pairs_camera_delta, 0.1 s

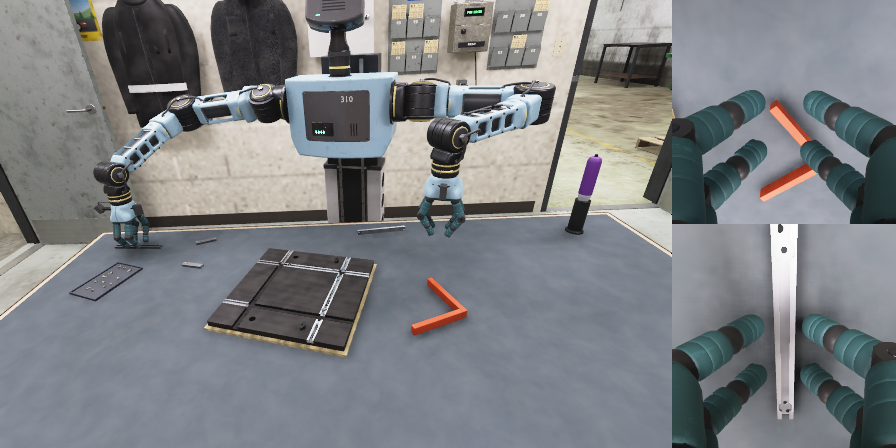R -625 53 1104, 5 89 46, 9 -46 88, 22, tips 19 -20 131, 19 19 131, -19 19 131, -19 -20 131. L 249 8 846, 5 89 45, 96 8 -28, 22, tips 19 19 131, 19 -19 131, -19 -19 131, -19 19 131. Base. Camera 548, -5 -89 -46

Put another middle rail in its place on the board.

R: position x=+1 y=+2 z=+2 grip=+1 thumb thumb_x=+0 thumb_y=+0 thumb_z=+0 index index_x=+0 index_y=+0 index_z=+0 middle middle_x=+0 middle_y=+0 middle_z=+0 ring ring_x=+0 ring_y=+0 ring_z=+0 | L: position x=+0 y=+0 z=+0 grip=+1 thumb thumb_x=+0 thumb_y=+0 thumb_z=+0 index index_x=+0 index_y=+0 index_z=+0 middle middle_x=+0 middle_y=+0 middle_z=+0 ring ring_x=+0 ring_y=+0 ring_z=+0 | base forward=+0 left=+0 turn_left=+0.0
